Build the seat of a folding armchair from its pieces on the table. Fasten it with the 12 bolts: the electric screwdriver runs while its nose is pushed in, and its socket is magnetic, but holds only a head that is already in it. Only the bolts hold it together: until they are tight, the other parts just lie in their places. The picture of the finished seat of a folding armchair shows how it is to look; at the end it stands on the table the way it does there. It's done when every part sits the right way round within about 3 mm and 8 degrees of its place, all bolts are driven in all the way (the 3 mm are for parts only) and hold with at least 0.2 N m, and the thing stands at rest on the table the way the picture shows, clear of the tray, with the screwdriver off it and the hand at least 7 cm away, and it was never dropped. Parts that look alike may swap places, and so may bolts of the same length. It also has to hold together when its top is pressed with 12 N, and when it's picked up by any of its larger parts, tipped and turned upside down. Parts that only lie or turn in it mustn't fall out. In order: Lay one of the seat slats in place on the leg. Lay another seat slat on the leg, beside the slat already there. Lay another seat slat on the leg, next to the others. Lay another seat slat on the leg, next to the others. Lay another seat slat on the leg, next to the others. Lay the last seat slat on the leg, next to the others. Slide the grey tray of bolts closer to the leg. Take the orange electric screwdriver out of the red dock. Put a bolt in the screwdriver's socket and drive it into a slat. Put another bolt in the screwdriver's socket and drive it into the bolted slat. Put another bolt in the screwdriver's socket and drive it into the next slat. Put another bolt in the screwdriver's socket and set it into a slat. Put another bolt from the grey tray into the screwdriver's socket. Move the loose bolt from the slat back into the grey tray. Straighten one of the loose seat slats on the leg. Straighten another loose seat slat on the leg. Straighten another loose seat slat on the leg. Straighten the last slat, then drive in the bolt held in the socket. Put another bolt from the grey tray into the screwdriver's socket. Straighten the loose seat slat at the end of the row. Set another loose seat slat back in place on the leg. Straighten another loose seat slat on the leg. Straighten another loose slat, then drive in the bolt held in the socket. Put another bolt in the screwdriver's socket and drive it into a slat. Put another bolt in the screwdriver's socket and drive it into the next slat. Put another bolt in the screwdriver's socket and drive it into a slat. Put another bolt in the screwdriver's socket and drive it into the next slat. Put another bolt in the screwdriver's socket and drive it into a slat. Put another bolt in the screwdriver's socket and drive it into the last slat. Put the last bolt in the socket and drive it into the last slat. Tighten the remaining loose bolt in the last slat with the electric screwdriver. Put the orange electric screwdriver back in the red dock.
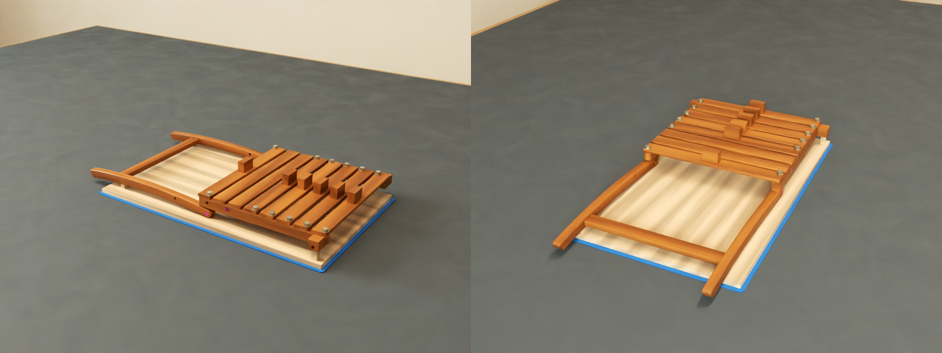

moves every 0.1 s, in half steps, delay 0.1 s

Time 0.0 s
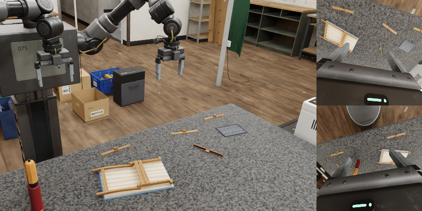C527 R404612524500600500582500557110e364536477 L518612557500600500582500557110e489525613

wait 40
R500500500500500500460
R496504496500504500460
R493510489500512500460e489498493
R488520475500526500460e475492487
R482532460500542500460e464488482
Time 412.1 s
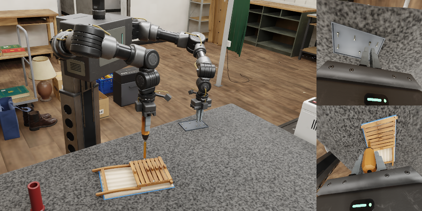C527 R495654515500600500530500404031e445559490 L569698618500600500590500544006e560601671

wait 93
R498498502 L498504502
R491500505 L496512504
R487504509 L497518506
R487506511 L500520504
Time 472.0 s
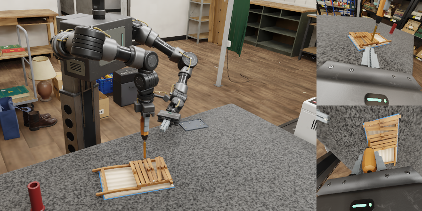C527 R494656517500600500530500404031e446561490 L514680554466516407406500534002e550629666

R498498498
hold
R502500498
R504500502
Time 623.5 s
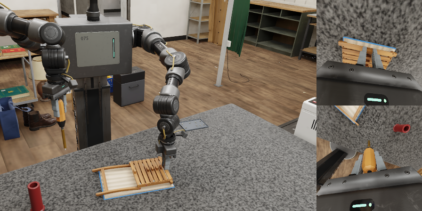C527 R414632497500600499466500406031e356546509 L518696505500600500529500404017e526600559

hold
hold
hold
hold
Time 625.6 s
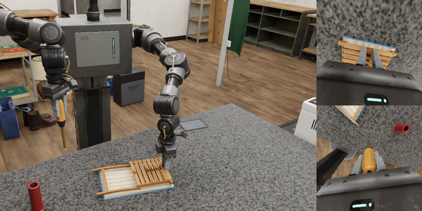C527 R414632497500600499466500406031e356546509 L518696505499600500529500404024e527600560

hold
hold
L500498502
L498488502
L498476502
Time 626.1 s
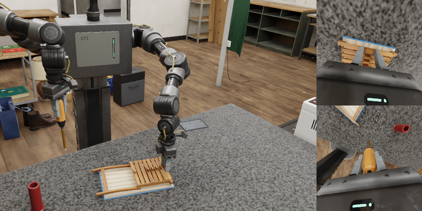C527 R414632497500600500466500406031e356546509 L518696505499600500529500404032e527599560

L500468500
L502468500
L500478500
L500490500
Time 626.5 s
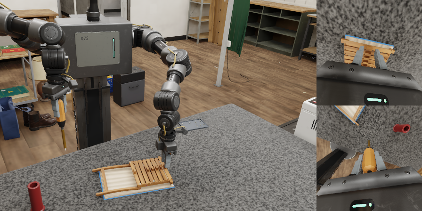C527 R414632497500600499466500406031e356546509 L517690505499600500529500404032e528596560

hold
hold
hold
hold
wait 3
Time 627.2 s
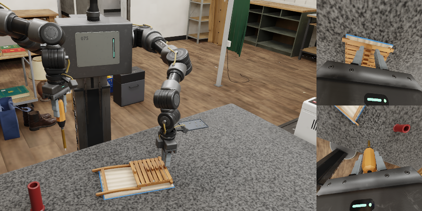C527 R414632497500600500466500406031e356546509 L517690505499600500529500404032e528596560

hold
hold
hold
hold
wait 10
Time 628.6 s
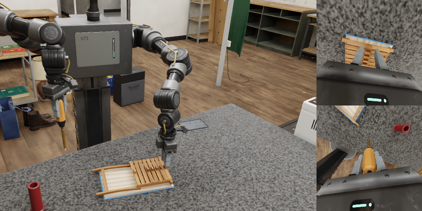C527 R414632497500600500466500406031e356546509 L517690505499600500529500404032e528596560

hold
hold
hold
hold
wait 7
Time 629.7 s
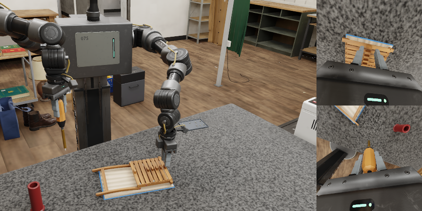C527 R414632497500600500466500406031e356546509 L517690505499600500529500404032e528596560

hold
hold
hold
hold
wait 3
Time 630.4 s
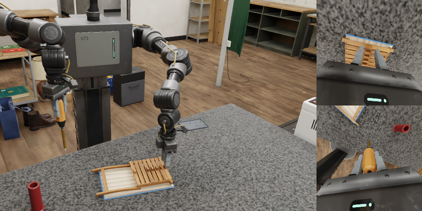C527 R414632497500600500466500406031e356546509 L517690505499600500529500404032e528596560

hold
hold
hold
hold
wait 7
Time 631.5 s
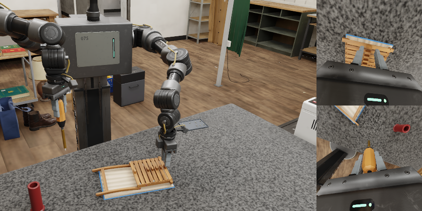C527 R414632497500600500466500406031e356546509 L517690505499600500529500404032e528596560

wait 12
L501496508500504500500
L502490518500510500495
L503484530500524500500
L504480541500540500500e540466520
L506486545500556500495
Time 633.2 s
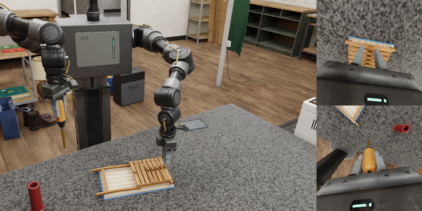C527 R414632497500600500466500406031e356546509 L518688509500600500518500402027e534592563

L504492543500568500500
L504500543500574500495
L504498541500576500500
L508498543500576500495
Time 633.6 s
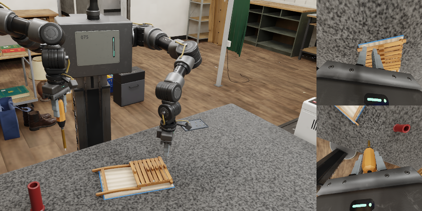C527 R414632497500600500466500406031e356546508 L519686517500600500472500404017e541587567

L508498543500576500500e522472518
L510498543500574500500
L508500543502574500500
L506500543502576500500
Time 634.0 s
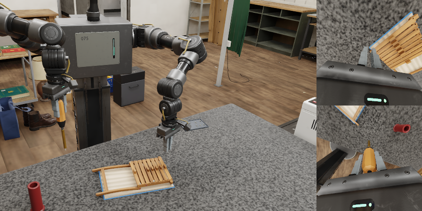C527 R414632497500600500466500406031e356547509 L520686525500600499432500427012e544583570

L504502543500576500500e524494521
L506502545500576500503
L506500543500576500500e528500525
L506500543500572500500e529506527
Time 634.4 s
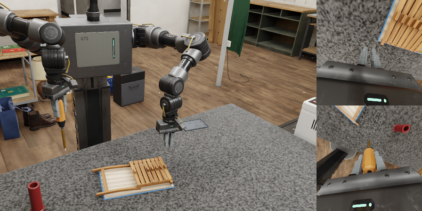C527 R414632497500600500466500406031e356546509 L521686534500600500402500478015e550580575

L504500539500566500495
L505500533502552500500
L502500520502536500500e513502511
L501500510500518500500
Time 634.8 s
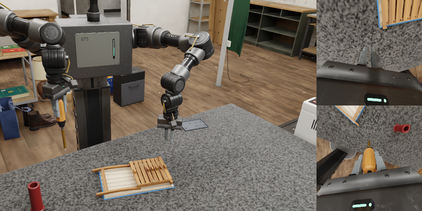C527 R414632497500600499466500406031e356546509 L522686541500600500402500520009e554581579

hold
L500500502
hold
hold
hold
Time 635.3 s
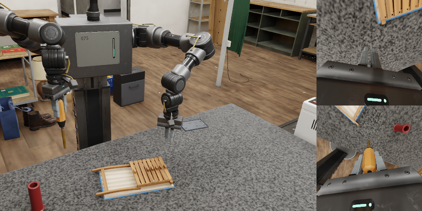C527 R414632497500600500466500406031e356546509 L522686542500600500403500524009e555581580

hold
hold
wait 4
R502498500 L502500502 B500500503
R510498501500498500500 L507500509 B500500512
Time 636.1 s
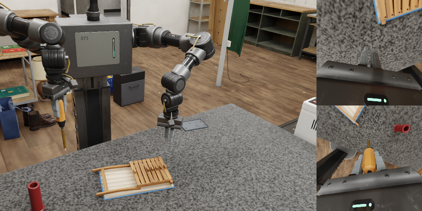C527 R414632497500600500466500406031e356546509 L522686542500600500403500524009e555581580

R526498501500494500500 L516500520500496500500 B500500524
R544496502500492500500 L529500533500492502500 B500500537
R556496504500490500500 L536502542500488502500 B500500548
R558496508500488500500 L536502546500488500500 B500500557
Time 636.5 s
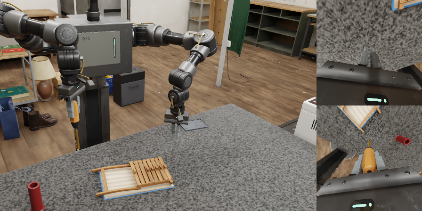C527 R436632497500600500481500402031e377546503 L535686560500600500400500509009e564581601

R551496511498490500500 L528500545500490500500 B500500564
R541498510498492500500 L518498540500492500500 B500500571
R531498511500492500500 L513498533500492500500 B500500574
R523496510500494500500 L510498525 B500500575
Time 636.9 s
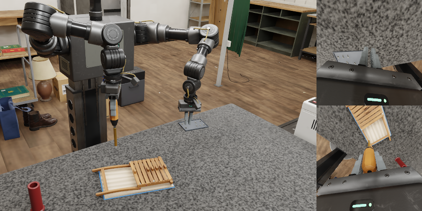C527 R473632508500600500509500400031e414546500 L551687594500600500402500482009e571581640

R513496507 L505500515500496500500 B500500574
R502498502 L500498504 B500500570
R490498495 L497498494500502500500 B500500566
R483498490500504500500 L496498483500504500500 B500500558
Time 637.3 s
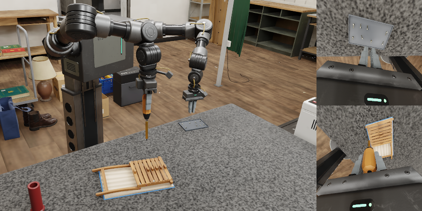C527 R498632522500600500529499404031e438546502 L557687622500600500408499461009e568581667

R476498483500506500500 L495500471500506500500 B500500547
R468498477500508500500 L496498459500508500500 B500500537
R461498470500510500500 L497498451502510498500 B500500525
R457498466500510500500 L497498447502510498500 B500500513
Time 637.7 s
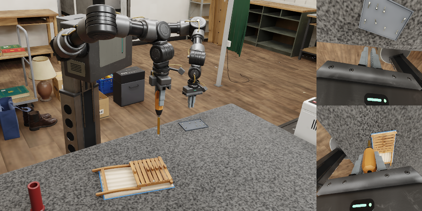C527 R508632530500600499538499407031e454546503 L558687635499600499411499453009e561582685

R455498463502512500500 L495500445500510500500
R459498468502510500500e458498474 L495500449500510500500
R470498479500508500500 L498500464500508500500
R483496490 L500498480
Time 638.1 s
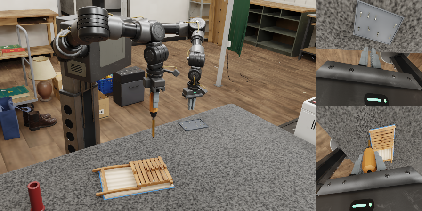C527 R501632523500600500532500405031e448546497 L557687626500600500409500459009e560582676

hold
L500500502
L500500502
hold
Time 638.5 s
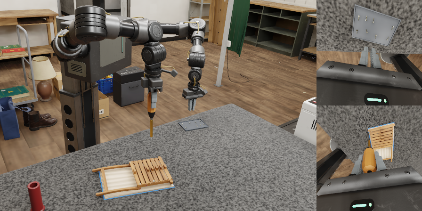C527 R500632523500600500531500405031e447546497 L557687625500600500409500459009e560582676

hold
hold
R500498502
hold
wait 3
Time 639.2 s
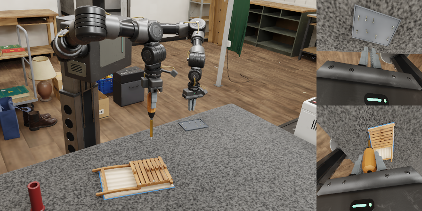C527 R500632523500600500531500405031e447546497 L557687625500600500409500459009e560582676

hold
hold
hold
hold
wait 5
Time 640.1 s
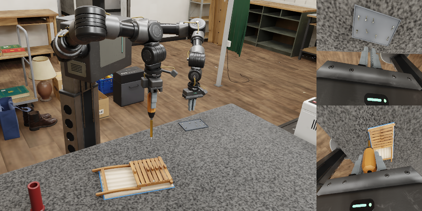C527 R500632523500600500531500405031e447546497 L557687625500600500409500459009e560582676

hold
hold
hold
hold
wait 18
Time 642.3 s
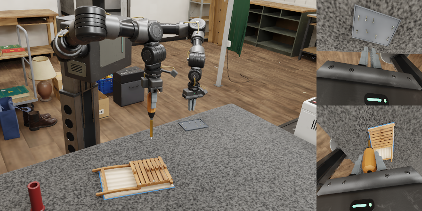C527 R500632523500600500531500405031e447546497 L557687625500600500409500459009e560582676

hold
hold
hold
hold
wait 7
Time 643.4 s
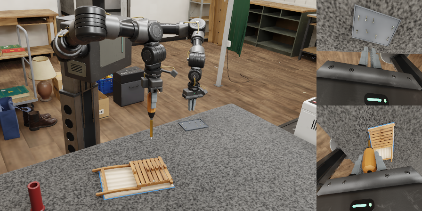C527 R500632523500600500531500405031e447546497 L557687625500600500409500459009e560582676

hold
hold
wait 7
R500496500 L500500500500498500500
R498486500 L500500500500492500500
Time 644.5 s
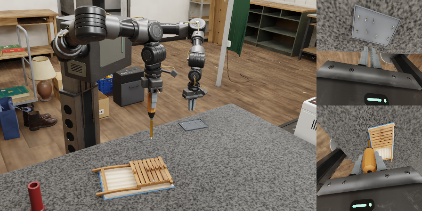C527 R500632523500600500531500405031e447546497 L557687625500600500409500459009e560582676

R498476500e491478509 L500502498500482500500
R498478498e491474511 L502504496500464500500
R496492496 L504506496500446500500
R495516491e496500496 L506506497500434500500
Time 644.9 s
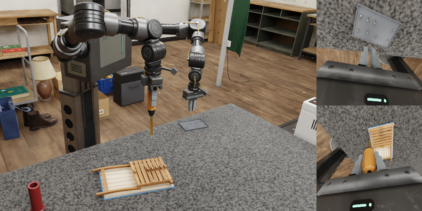C527 R500629523500600500531500405031e446543498 L558687625500600500415500448009e560583675

R489538487 L508508497500428500500
R488550483 L509506493500428500500
R488554481 L507508493500428500500
R488556481 L507506493500428498500
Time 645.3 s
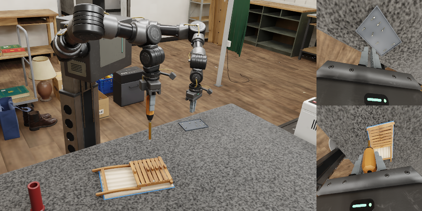C527 R498636520500600500531500405031e445548495 L559689624499600500453500412009e560588676

R488556481 L509508493500428498500
R490556483 L507508495500428500500e499514494
R492552483e500542482 L507506495500428500500
R493542487 L507508495500428500500
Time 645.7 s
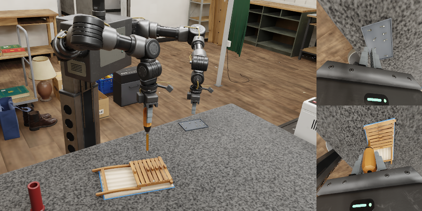C527 R496647516500600500531500405031e446553492 L561690622500600500496500400009e560591675

R493532491 L507510495500426500500e500518498
R496510496e498508498 L509504493500428500500
L507506495500428500500
L507506493500428500500
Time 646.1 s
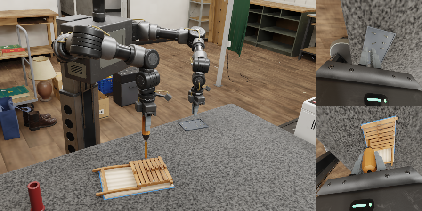C527 R495654514500600500531500405031e445559490 L563692621500600500550500413009e560594674

R500500502 L507512495500428500500
L509508493500428500500
L509508495500428500500
L509506495500428500500
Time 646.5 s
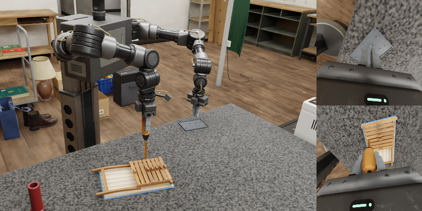C527 R495654514500600500531500405031e445559490 L564693620499600500586500449009e560598674

L507508495500428500500
L507508493500428498500
L507510495500428498500
L507508495500428500500
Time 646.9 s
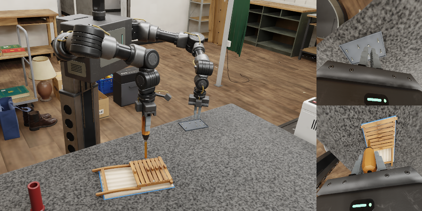C527 R495654514500600500531500405031e445559490 L565695619500600500600500490009e559602674

L509506495500428500500e499504492
L509506495500428500500e499494488
L509506493500428500500
L507508493500430500500
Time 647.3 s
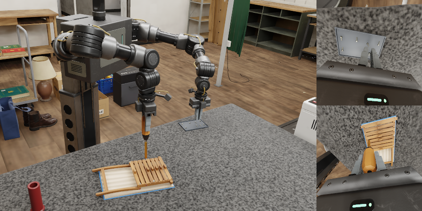C527 R495654514500600500531500405031e445559490 L567696617500600500592500539009e559603672

L507508495500436500500
L504506496500452500500
L502504500500468500500
L500502500
